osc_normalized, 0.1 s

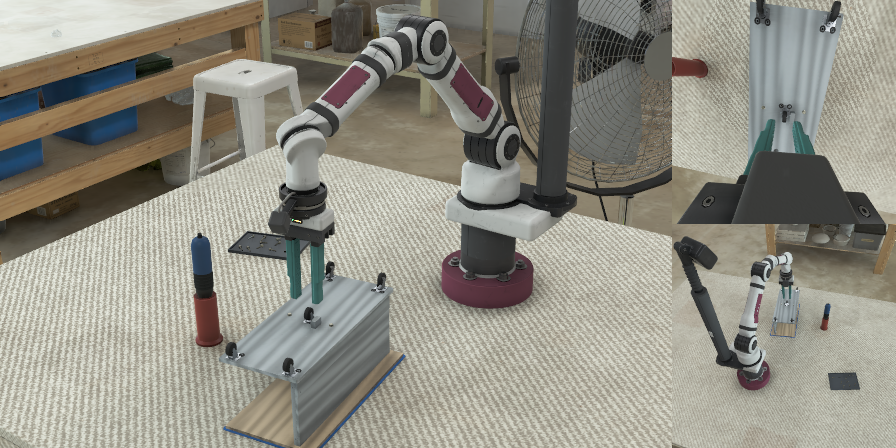R 465 -47 180, -1 -2 -100, -17 99 -2, 26. Camera 1475 824 887, -71 -57 -41, -61 79 -3

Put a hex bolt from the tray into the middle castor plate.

[-0.005, -0.011, 0.003, 0.009, -0.006, -0.008, 0.51]
